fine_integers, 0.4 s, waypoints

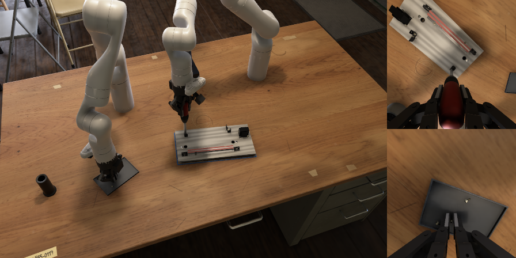R 436 -439 30, 0 0 -100, -72 69 0, 6. L 319 -120 174, 3 2 -100, 50 -86 0, 32. Camera 1155 -357 1109, -60 20 -77, 31 95 0
43631,-43913,2997,-12322,28888,-24,604,31870,-11996,17399,-30219,-8159,-503,3199

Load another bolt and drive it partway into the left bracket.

43719,-43949,2997,-12318,28881,-34,2147,31953,-11768,17394,-30237,-8163,-458,0
